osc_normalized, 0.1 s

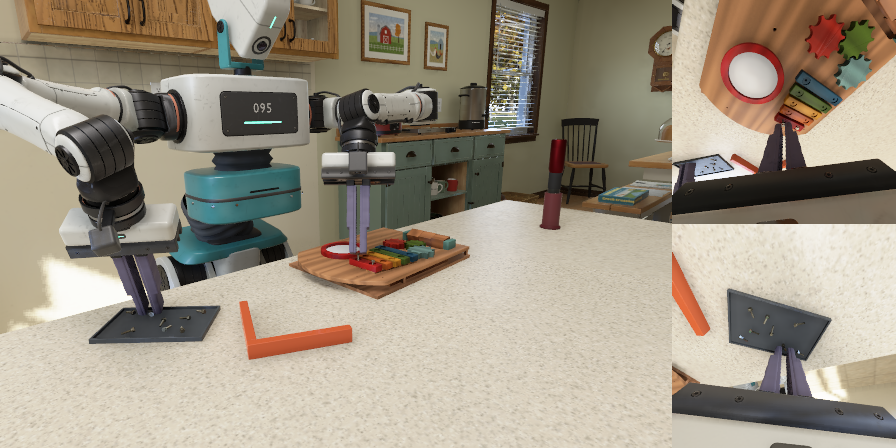R 401 -369 19, -36 23 -91, -54 -84 0, 10. L 515 -51 62, 30 -31 -90, 72 70 0, 6. Base. Camera 1026 -543 283, -73 63 -25, 66 75 -2

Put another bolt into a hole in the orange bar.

[0.000, 0.000, 0.000, 0.000, 0.000, 0.000, 0.85, -0.001, 0.000, -0.012, 0.000, 0.000, 0.000, 0.94, 0.000, 0.000, 0.000]
